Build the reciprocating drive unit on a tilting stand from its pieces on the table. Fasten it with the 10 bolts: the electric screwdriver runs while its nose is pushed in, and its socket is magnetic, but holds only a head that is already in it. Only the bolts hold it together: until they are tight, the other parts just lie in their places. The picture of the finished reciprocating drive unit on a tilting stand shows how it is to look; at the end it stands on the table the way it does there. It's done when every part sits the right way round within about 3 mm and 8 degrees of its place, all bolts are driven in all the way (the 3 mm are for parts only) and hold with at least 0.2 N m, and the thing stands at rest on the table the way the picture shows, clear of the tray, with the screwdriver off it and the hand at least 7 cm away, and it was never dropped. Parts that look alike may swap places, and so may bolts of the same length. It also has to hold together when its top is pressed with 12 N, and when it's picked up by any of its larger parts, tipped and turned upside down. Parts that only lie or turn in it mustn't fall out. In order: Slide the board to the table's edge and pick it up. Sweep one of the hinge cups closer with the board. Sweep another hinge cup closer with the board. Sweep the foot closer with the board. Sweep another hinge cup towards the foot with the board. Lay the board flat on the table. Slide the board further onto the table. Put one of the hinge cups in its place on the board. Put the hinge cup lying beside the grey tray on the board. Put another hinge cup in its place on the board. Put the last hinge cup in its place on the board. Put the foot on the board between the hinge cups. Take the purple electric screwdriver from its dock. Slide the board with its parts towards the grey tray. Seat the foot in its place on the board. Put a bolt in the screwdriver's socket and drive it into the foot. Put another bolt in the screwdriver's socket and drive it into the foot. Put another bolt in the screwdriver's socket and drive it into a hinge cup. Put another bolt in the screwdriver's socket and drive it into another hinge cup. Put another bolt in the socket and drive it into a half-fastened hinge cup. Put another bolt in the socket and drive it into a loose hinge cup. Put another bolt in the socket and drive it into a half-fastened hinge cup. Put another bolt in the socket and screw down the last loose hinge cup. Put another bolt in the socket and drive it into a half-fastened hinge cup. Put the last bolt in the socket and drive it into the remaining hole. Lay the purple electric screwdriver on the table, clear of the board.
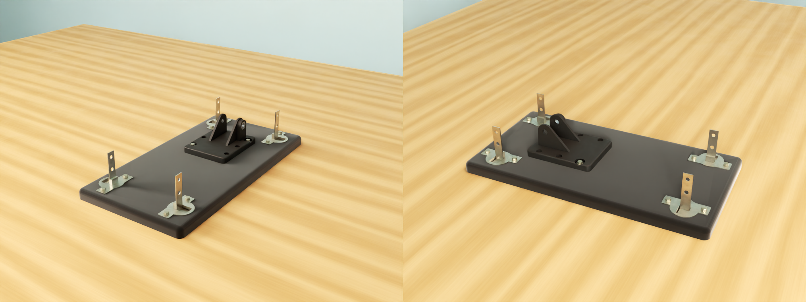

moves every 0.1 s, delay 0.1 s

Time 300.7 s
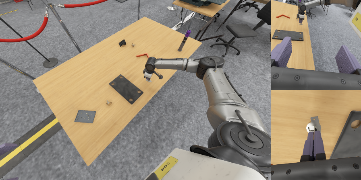C562 R528665363500600500455500411000e597590329 L406584234581509558559493419094e399616141 E464562

R465494466499514500500
R468496468500513500500
R471500471500511500500
R478506478500508501500
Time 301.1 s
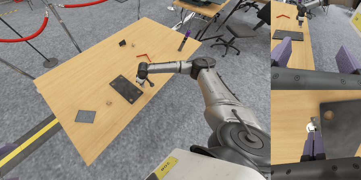C562 R513663349500600501438501422000e590593331 L406584234581509558559493419094e399616141 E464562

R486513486499506501500
R493517493e491507500
R497518497500501500500
R499515500
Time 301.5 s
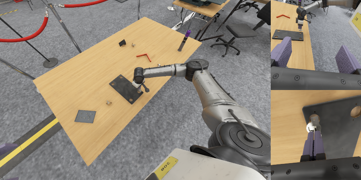C562 R508669344499600500432499427000e585596331 L406584234581509558559493419094e399616141 E464562

R501511500
R501506500
hold
hold
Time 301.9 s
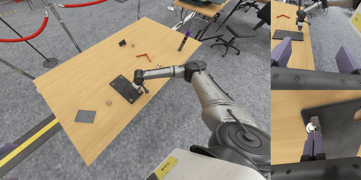C562 R508673344499600500432500427000e584598331 L406584234581509558559493419094e399616141 E464562

hold
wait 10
R500500500501500501500
R500502500503500503500
R501504499506500506500
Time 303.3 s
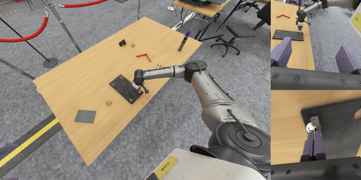C562 R508673344498600501432500427000e584598331 L406584234581509558559493419094e399616141 E464562

R502505499508500509500
R502505499508500509500
R501504499505499505500
R501503499
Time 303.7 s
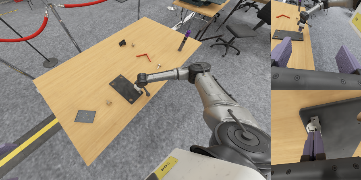C562 R508675343487598512432500426000e589600329 L406584234581509558559493419094e399616141 E464562

R500501500
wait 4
R500501500
R500502500
R501503500
hold
R502502499
R503502498
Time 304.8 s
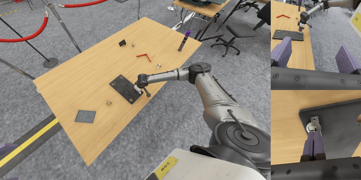C562 R508676343487598512433500426000e590600328 L406584234581509558559493419094e399616141 E464562

R504502498
R503501498
R502502499498500498500
R502503499496500495500
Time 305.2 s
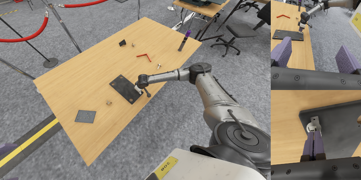C562 R509676343486598513433500426000e591600328 L406584234581509558559493419094e399616140 E464562

R501503500495500493500
R501503500494500492500
R501503500494500493500
R501503500494500493500
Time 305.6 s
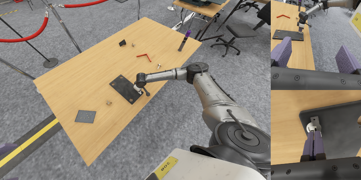C562 R509677343495600505433500426000e585601329 L406584234581509558559493419094e399616140 E464562

R502503499496500495500
R502503499
R502503499499500499500
R501504499
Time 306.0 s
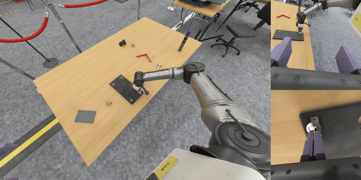C562 R508677343500600500433500426000e583601330 L406584234581509558559493419094e399616140 E464562

R501503500
hold
hold
hold
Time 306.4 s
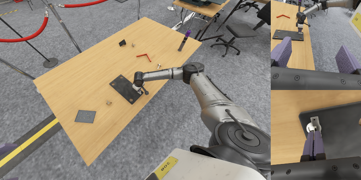C562 R508678344500600500432500426000e583601330 L406584234581509558559493419094e399616140 E464562

R500500500
hold
Re508535482
hold
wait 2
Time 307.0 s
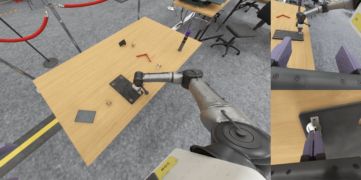C562 R508678344500600500432500426000e584610326 L406584234581509558559493419094e399616141 E464562

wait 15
R501500500500500500516
hold
hold
hold
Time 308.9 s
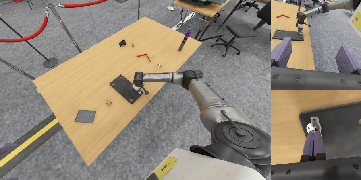C562 R508678344500600500432500426000e585610325 L406584234581509558559493419094e399616141 E464562

hold
hold
hold
hold
